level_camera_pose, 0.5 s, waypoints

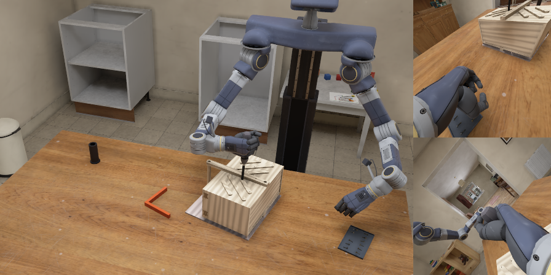R 219 883 1408, 87 -3 49, 48 -10 -87, 0, tips 35 63 103, 20 37 68, 5 36 68, -9 33 64, -22 31 61. L 549 1143 1304, -20 91 37, 87 0 49, 4, tips 17 -33 106, 18 -61 108, 6 -43 74, -10 -41 66, -21 -39 59. Base. Camera 1230, 1 53 85, 100 -2 0
R555721602587497549548490413000t500500500i500500500m500500500r500500500l500500500 L637786576480591537587500549004t500500500i500500500m500500500r500500500l500500500 B500500500

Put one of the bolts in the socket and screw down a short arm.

R555722602587495549548490413000t499501499i501507491m500508491r499510488l499510486
